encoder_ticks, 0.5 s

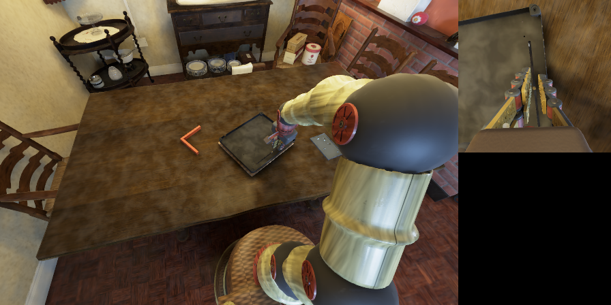R joints 17 -7 35 108 -10 29 60, 504 -168 838, 22 -16 -96, -91 -38 -15, 12. Torso joints 46. Base. Camera 45 175 1527, 56 -13 -82, -22 -97 0
2241,1964,2451,3281,1930,2375,2730,12,46,0,0,2048

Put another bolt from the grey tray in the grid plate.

2397,2056,2394,3176,2032,2509,2560,16,46,0,0,2048
